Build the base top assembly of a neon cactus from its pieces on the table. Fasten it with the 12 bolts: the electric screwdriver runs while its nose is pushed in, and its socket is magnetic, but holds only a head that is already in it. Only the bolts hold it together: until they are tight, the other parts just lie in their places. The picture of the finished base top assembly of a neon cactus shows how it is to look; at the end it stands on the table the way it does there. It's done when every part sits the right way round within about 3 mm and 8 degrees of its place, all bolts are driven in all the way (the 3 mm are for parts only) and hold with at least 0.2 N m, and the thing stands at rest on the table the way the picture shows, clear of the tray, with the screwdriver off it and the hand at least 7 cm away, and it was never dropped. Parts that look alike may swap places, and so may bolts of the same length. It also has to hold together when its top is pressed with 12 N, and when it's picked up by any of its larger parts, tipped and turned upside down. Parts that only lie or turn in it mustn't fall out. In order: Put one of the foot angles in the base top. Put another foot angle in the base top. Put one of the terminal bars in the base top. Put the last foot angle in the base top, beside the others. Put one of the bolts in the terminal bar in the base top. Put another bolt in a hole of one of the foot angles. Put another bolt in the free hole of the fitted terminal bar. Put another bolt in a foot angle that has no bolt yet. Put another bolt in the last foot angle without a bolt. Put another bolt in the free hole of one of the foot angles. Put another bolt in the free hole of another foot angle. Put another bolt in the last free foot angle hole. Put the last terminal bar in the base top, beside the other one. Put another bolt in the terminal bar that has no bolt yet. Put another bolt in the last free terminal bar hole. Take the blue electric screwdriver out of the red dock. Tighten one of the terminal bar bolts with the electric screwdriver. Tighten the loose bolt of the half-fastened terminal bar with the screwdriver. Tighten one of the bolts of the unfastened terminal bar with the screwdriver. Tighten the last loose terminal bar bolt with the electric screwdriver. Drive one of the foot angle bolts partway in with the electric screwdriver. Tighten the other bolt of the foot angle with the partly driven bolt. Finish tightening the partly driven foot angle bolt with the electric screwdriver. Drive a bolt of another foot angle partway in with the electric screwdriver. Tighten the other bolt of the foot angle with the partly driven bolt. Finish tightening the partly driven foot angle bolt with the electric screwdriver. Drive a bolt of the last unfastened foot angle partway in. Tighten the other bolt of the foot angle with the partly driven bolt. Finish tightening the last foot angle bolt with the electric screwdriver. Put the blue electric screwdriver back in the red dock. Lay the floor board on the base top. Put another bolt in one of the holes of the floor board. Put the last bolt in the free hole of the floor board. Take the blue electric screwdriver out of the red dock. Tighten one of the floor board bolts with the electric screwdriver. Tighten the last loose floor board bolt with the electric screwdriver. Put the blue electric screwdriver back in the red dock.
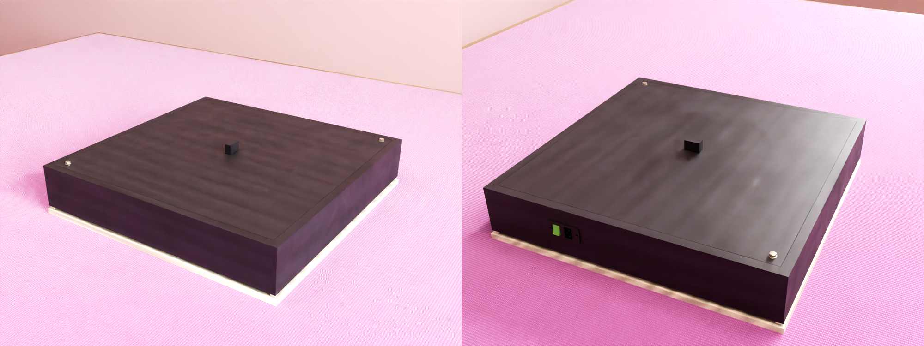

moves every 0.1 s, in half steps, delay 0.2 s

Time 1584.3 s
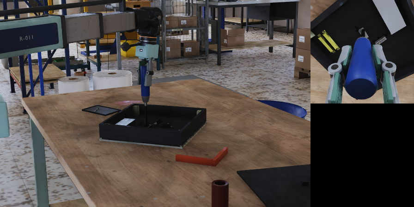C514 R489594704490599491439501580031e478538691

R500500500
R500502500
hold
hold
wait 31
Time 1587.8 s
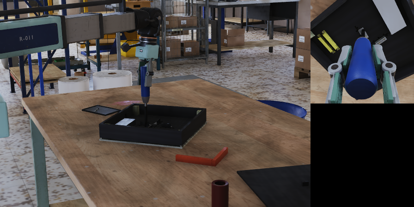C514 R489595704490599491439501580031e478539691

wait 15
R501502498
R503502499
hold
R503502499
R503502499
hold
R504502498
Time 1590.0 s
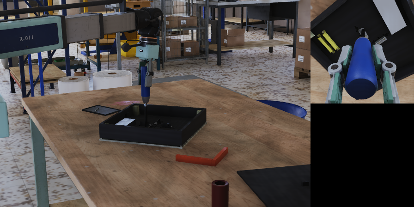C514 R489595704489599491439501580031e478539691

hold
hold
hold
hold
hold
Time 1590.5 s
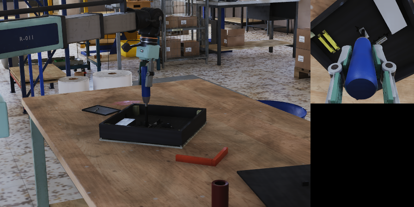C514 R489595703489599491439500579031e479539691

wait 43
R502502501
hold
hold
hold
hold
hold
hold
hold
hold
hold
hold
hold
hold
hold
hold
hold
hold
hold
hold
hold
hold
hold
hold
hold
R502502501
hold
hold
R503500502
hold
hold
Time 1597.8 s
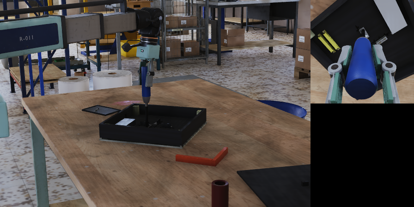C514 R489595704489599491439501580031e479539691

hold
R501500498
hold
hold
hold
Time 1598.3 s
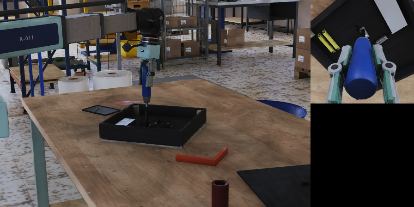C514 R490595704489599491439501580031e479539691

hold
hold
hold
hold
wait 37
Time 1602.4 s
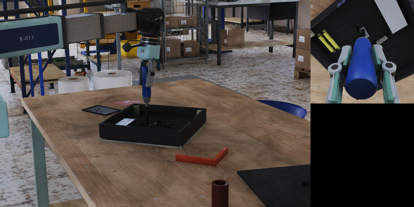C514 R490595704489599491439500580031e479539691

R500498500
R500496500
R500494500
R500492500
R500492500
hold
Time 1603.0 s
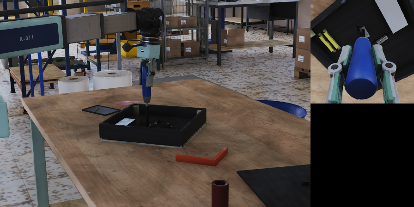C514 R490594704490599491439501580031e479539691

hold
hold
hold
hold
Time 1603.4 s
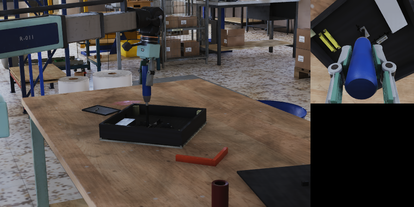C514 R490594704490599491439501580031e479538691

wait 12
R499494502
R499492506
R500492509
R501494514
R503498515
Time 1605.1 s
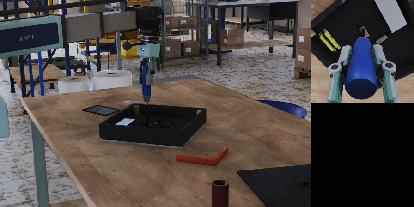C514 R490593704490599491439501580031e479538691

R506500515
hold
R503500506
R501498503
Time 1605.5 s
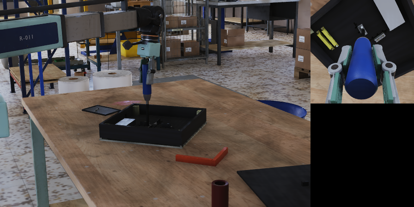C514 R490593706490599491439501580031e479537693

hold
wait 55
R499498497
R495500493
R494500487
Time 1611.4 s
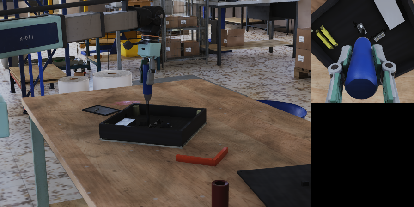C514 R490593707490599491439501580031e480538694

R493500484
R493500484
R495502488
R495502493
